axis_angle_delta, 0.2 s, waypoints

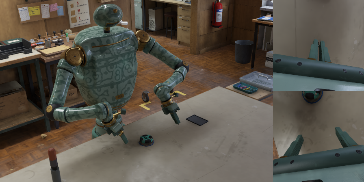R 431 -199 864, 0 42 -91, 100 1 0, 90. L 452 190 819, 36 25 -90, 93 -14 33, 6. Base. Camera 1682 -1003 1797, -73 54 -41, 61 79 -4

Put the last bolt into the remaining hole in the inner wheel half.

right position: 0.0 0.0 0.0
left position: -1.2 -5.6 0.3; rotation: -0.91 0.11 0.40 16.3; gripper: 0.6
base: 0.0 0.0 0.0
